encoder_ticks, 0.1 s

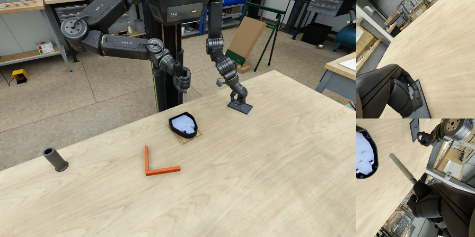R joints 29 68 -60 132 -7 -45 -9, 489 -223 236, 85 -37 -39, 33 93 -17, 0, tips 31 54 86, 16 29 62, 4 30 63, -7 26 60, -19 27 58. L joints 8 0 -28 93 -29 -80 59, 487 94 47, 0 1 -100, -86 -50 -1, 0, tips 15 -32 90, 16 -43 91, 5 -37 55, -8 -35 48, -18 -35 44. Torso joints 804. Base. Camera 947 -495 617, -63 34 -70, 49 87 -1
2373,2818,1361,3549,1967,1534,1946,0,31,54,86,16,29,62,4,30,63,-7,26,60,-19,27,58,2138,2042,1730,3101,1723,1139,2715,0,15,-32,90,16,-43,91,5,-37,55,-8,-35,48,-18,-35,44,804,0,0,2048

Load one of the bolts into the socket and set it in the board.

2385,2789,1371,3540,2053,1493,1983,0,29,63,81,16,36,42,5,37,42,-8,36,38,-19,32,38,2132,2044,1710,3138,1783,1173,2663,0,15,-35,89,17,-39,89,5,-37,54,-9,-36,48,-18,-35,44,804,0,0,2048
